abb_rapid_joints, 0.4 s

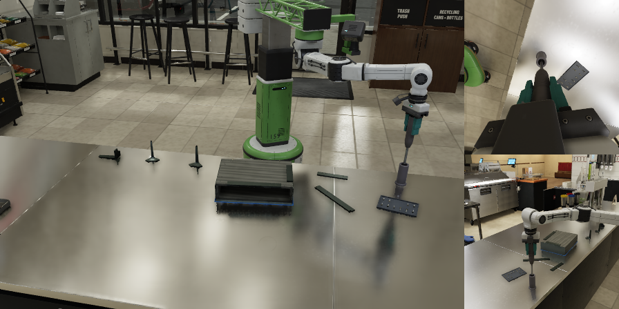R joints 10 95 -86 59 93 -96 -45, 992 152 252, 0 1 -100, 100 8 0, 33. Torso joints 361. Base. Camera 2322 -1020 965, -85 26 -45, 30 95 -1
MoveAbsJ [10.4,95.2,-85.6,59.0,92.5,-96.2,-45.4], vmax, fine, tool0;
g_MoveTo 32.6;
Set_torso [360.5];
Set_base [0.0,0.0,0.0];

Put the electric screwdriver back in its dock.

MoveAbsJ [10.9,90.9,-86.6,60.5,89.4,-93.1,-44.8], vmax, fine, tool0;
g_MoveTo 1.0;
